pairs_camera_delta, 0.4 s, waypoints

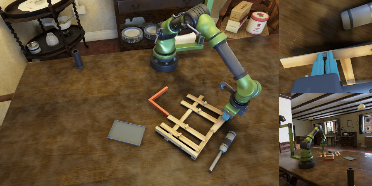R 383 99 839, 4 53 85, -74 59 -33, 7. Camera 1508, -4 -67 -74

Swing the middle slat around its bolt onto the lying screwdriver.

position x=+8 y=+10 z=-7 rotation rx=+0.4 ry=+4.8 rz=+7.4 grip=-7
